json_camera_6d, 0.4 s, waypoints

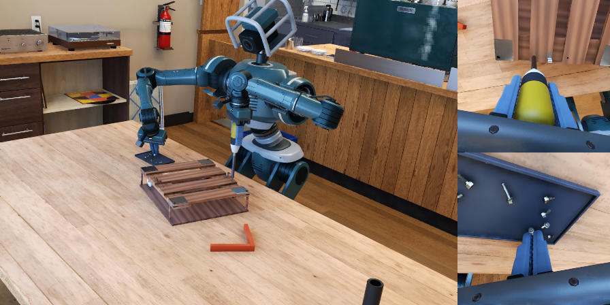R -310 -4 2123, 2 66 75, -97 -16 17, 2. L 26 -43 1712, -7 93 36, -32 -36 88, 35. Base. Camera 803, 8 -93 -36
{"right": {"position": [-0.310, -0.004, 2.123], "rotation": [-0.229, 0.731, -0.643, -0.973, -0.157, 0.169], "gripper": 0.002}, "left": {"position": [0.026, -0.043, 1.712], "rotation": [-0.946, 0.052, -0.321, -0.317, -0.361, 0.877], "gripper": 0.035}, "base": [0.000, 0.000, 0.000]}

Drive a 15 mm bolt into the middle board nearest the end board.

{"right": {"position": [-0.310, -0.003, 2.124], "rotation": [-0.225, 0.729, -0.646, -0.974, -0.152, 0.167], "gripper": 0.000}, "left": {"position": [0.025, -0.038, 1.716], "rotation": [-0.948, 0.049, -0.314, -0.309, -0.366, 0.878], "gripper": 0.000}, "base": [0.000, 0.000, 0.000]}
